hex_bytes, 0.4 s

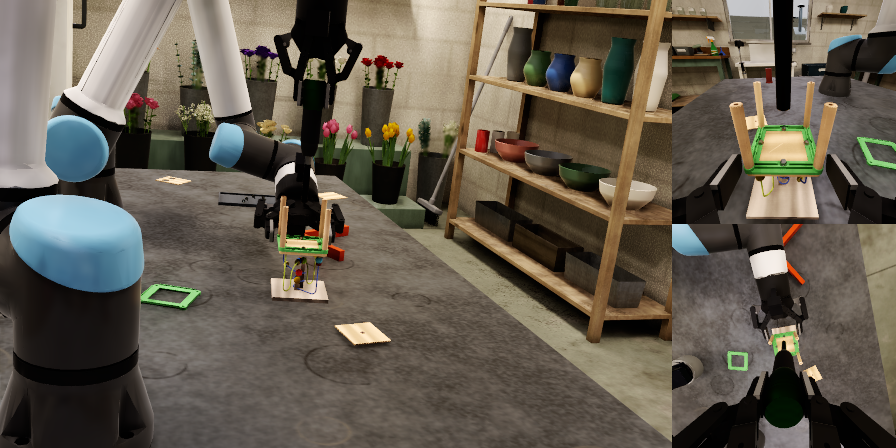R -21 125 1222, 0 100 0, 100 0 -7, 34. L -22 356 1229, 11 25 -96, -99 0 -11, 85. Camera 439, 3 26 97, 100 -10 0

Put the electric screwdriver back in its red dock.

5A78D55F98037FF969B6D7DA86F50F7E777E77C000
